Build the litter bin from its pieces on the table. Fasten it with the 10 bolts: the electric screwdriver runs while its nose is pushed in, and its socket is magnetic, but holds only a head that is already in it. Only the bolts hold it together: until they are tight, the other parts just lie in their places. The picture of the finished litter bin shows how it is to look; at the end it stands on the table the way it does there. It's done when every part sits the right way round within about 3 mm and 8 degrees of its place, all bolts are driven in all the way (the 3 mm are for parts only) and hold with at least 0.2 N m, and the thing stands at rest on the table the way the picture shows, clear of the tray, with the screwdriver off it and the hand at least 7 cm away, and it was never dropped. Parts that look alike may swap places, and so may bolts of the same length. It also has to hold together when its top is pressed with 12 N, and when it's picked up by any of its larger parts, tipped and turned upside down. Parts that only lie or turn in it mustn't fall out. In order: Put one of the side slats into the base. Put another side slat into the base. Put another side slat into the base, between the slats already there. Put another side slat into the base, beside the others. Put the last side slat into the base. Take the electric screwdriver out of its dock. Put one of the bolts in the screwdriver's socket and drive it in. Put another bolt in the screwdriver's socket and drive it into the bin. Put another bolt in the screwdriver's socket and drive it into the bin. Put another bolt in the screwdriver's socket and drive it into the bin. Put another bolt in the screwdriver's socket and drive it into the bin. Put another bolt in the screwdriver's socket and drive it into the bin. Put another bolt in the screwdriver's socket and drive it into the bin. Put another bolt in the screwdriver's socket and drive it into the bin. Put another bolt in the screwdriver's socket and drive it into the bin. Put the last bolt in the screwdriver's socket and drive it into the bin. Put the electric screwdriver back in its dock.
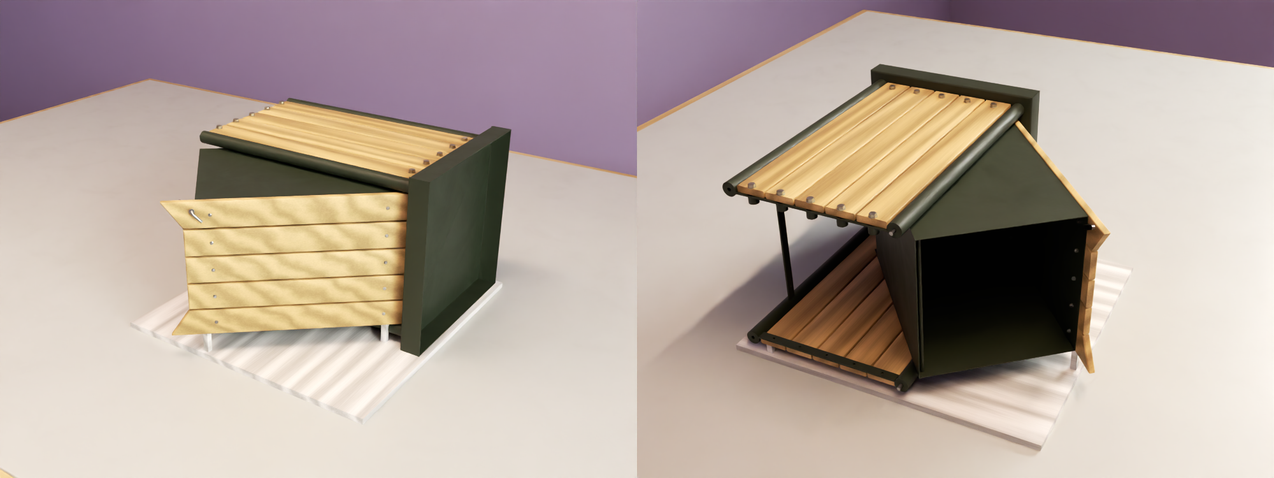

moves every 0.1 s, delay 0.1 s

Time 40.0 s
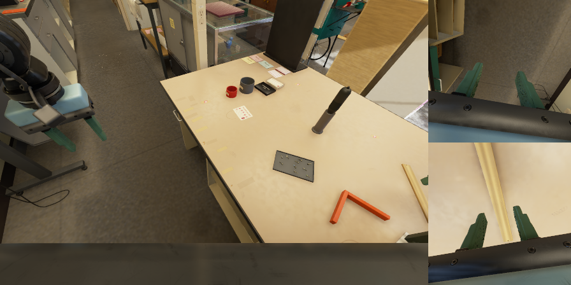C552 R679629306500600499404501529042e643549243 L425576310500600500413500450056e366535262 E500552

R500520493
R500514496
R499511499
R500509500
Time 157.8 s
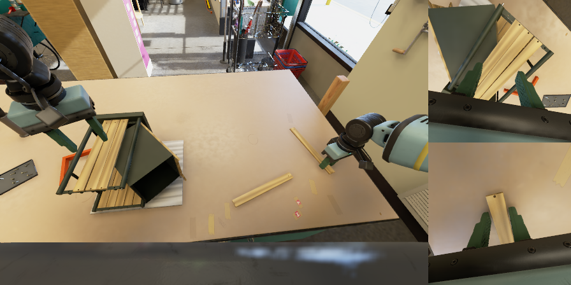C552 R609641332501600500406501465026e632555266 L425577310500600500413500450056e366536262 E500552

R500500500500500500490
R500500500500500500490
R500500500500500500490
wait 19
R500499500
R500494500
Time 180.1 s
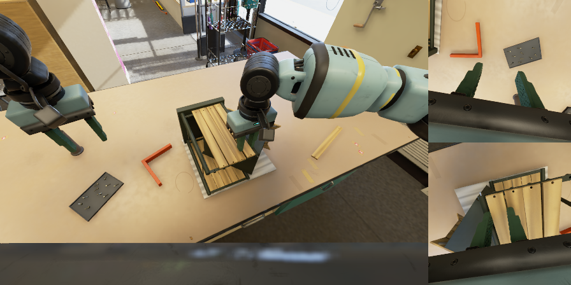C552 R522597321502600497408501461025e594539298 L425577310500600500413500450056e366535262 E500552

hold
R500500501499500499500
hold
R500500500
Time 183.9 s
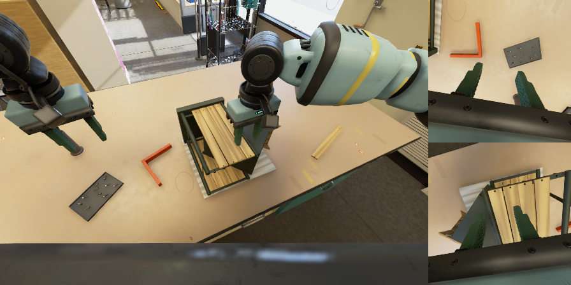C552 R521586321502600496408500461046e593534298 L425576310500600500413500450056e366535262 E500552

R491460499502500501509e493477499
R491461498
R491464498501500501503
R494474499501500501500
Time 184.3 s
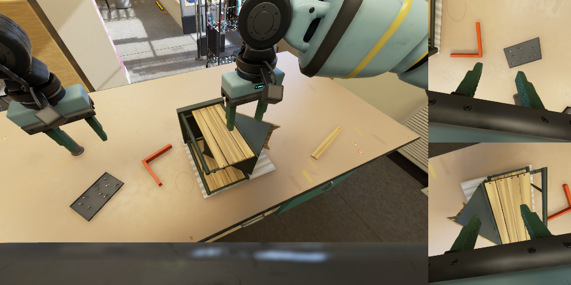C552 R517570321501600499408500461067e589525298 L425577310500600500413500450056e366535262 E500552

R497482499
R498492500
R499497500
hold
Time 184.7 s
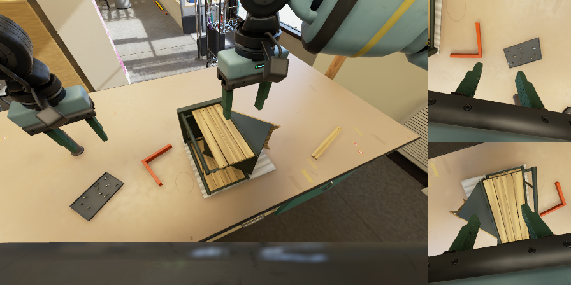C552 R515562321500600500408500461070e588521298 L425577310500600500413500450056e366535262 E500552

hold
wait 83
R501500500
R505503501500502500500
R511506502500504500503
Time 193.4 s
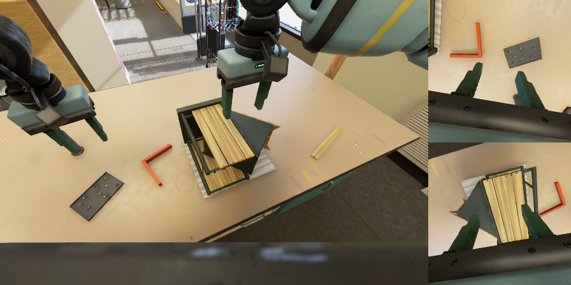C552 R516562321500600500408500461070e588521298 L425577310500600500413500450056e366535262 E500552

R521512504500508500500
R531517506501512500497
R537522509500514500500e530510489
R540524512500515500500
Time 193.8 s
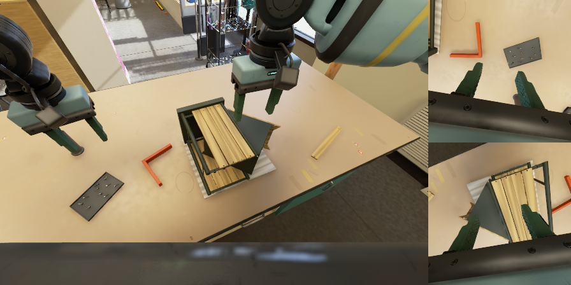C552 R524567322500600500404500472067e596525296 L425577310500600500413500450056e366535262 E500552

R540525514500515500500
R541525514500515500497
R541525514500515499500
R540523513500515499500e522509485
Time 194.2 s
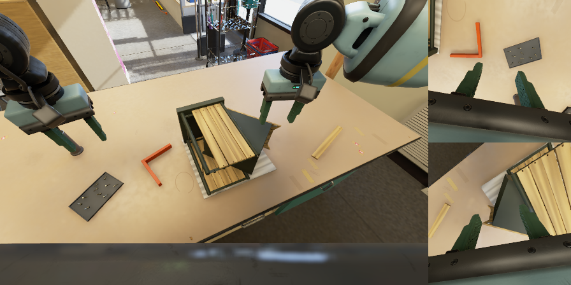C552 R542577328500600500400500495064e609530290 L425576310500600500413500450056e366535262 E500552

R539523512500515500500
R538523513500515500500
R538524512500515500500
R538521511501515500496
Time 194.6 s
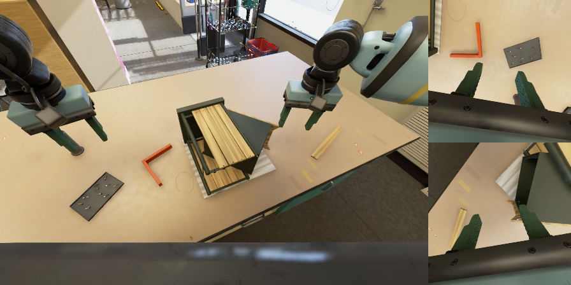C552 R559588334500600499402501518064e617536284 L425577310500600500413500450056e366536262 E500552

R540521510501515500500
R541521511500515500500e512506488
R541523512500515499500
R539525512500515499500
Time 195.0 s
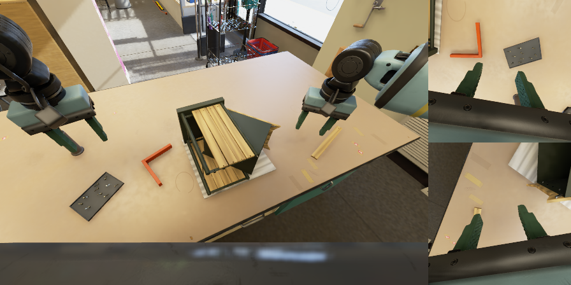C552 R579599340500600500410500543060e624540277 L425577310500600500413500450056e366535262 E500552

R539526511500515500500
R541524511501515500496
R540524510501515500500
R536526508500515500500
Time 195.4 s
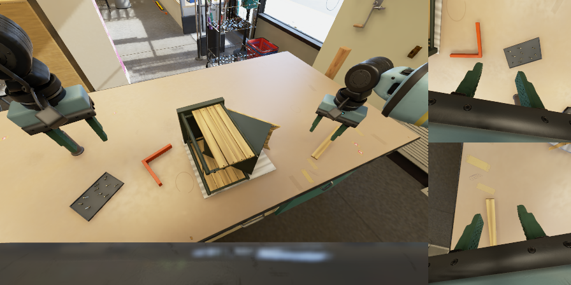C552 R596610345500600500422500562056e627546275 L425577310500600500413500450056e366535262 E500552

R527528506500511500500e499508501
R517528505501506500500
R508523503
R502516500500501499500
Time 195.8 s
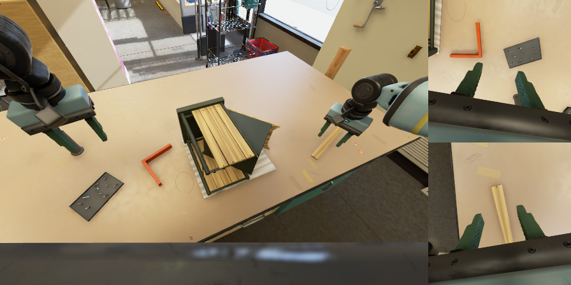C552 R606620347500600500431500572056e626548275 L425577310500600500413500450056e366535262 E500552

R500508500
hold
hold
hold
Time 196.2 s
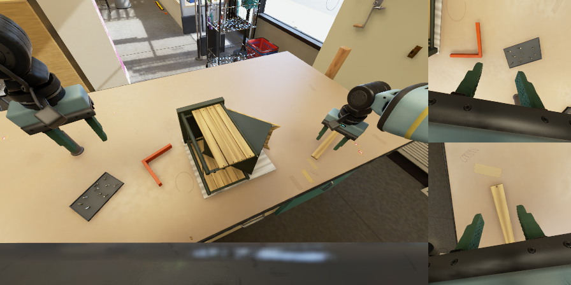C552 R607625348500600500432501573056e625550275 L425577310500600500413500450056e366535262 E500552

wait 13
R500502500500500500496
R499507500
R499515499500500500487
R500523499
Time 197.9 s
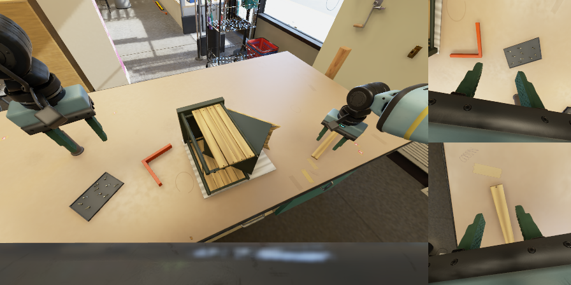C552 R607626348500600500432501573052e625551276 L425577310500600500413500450056e366535262 E500552

R501526500500500500497
R500521500
R500515500
R500511500
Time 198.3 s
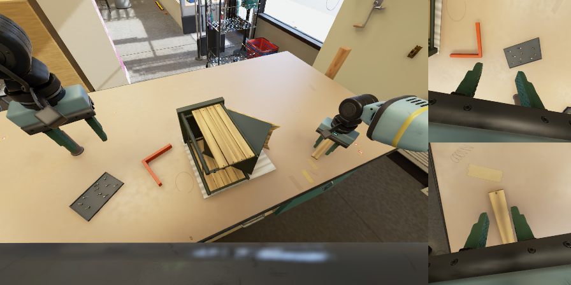C552 R607636347500600499432501573038e623556277 L425577310500600500413500450056e366535262 E500552

R500509500
R500508501
R500507501
hold
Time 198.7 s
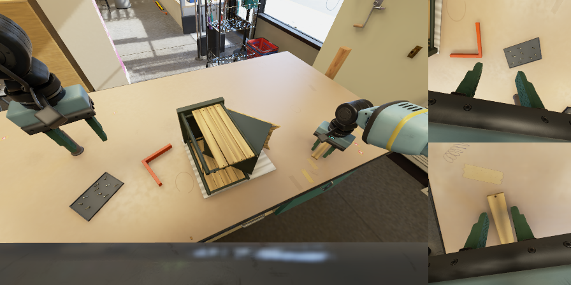C552 R607640347500600499432501573038e622558277 L425577310500600500413500450056e366535262 E500552

hold
R500500500500500500481
hold
hold
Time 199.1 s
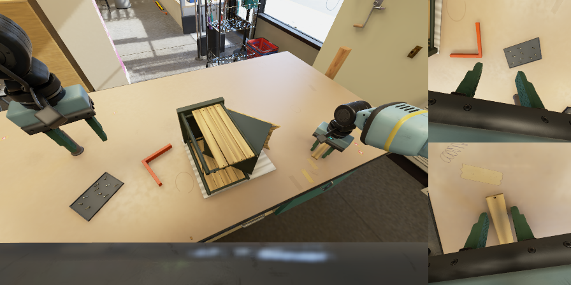C552 R607641348500600499432501573037e622558277 L425577310500600500413500450056e366535262 E500552

hold
R500500500500500500490
R500500500500500500490
R500500500500500500490
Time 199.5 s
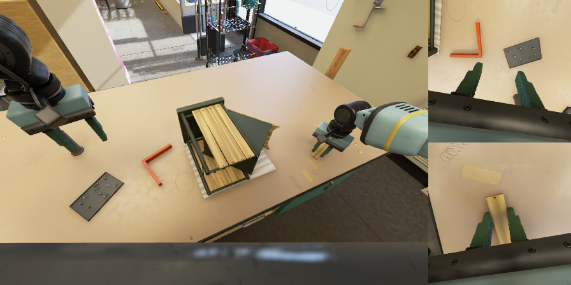C552 R607641348500600499432501573025e622558277 L425577310500600500413500450056e366535262 E500552

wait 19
R500498500
R500492500
R499483500e505489498
R497473499
R492467497500498501500
